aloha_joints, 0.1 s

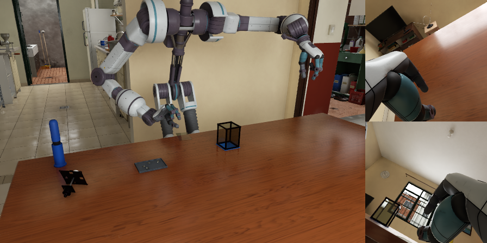R joints -21 33 -21 117 38 46 -29, 378 -171 58, 93 20 -32, 31 9 95, 16, tips 21 33 153, 23 84 155, 9 54 93. L joints 92 84 -76 123 56 -65 56, 618 439 295, 0 0 -100, -98 -18 0, 19, tips 21 -31 153, 23 -85 155, 8 -54 93. Torso joints 502. Base. Camera 1623 -660 522, -87 36 -33, 38 92 0
[1.614, 1.469, -1.328, 2.143, 0.986, -1.138, 0.981, 0.16, 0.021, -0.031, 0.153, 0.023, -0.085, 0.155, 0.008, -0.054, 0.093, -0.360, 0.574, -0.364, 2.048, 0.659, 0.794, -0.501, 0.13, 0.021, 0.033, 0.153, 0.023, 0.084, 0.155, 0.009, 0.054, 0.093, 0.502, 0.000, 0.000, 0.000]

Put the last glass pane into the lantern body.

[1.613, 1.468, -1.329, 2.141, 0.986, -1.138, 0.980, 0.15, 0.022, -0.030, 0.153, 0.023, -0.085, 0.155, 0.008, -0.055, 0.092, -0.300, 0.392, -0.404, 1.864, 0.561, 1.062, -0.547, 0.14, 0.021, 0.032, 0.153, 0.022, 0.084, 0.155, 0.009, 0.055, 0.092, 0.502, 0.000, 0.000, 0.000]
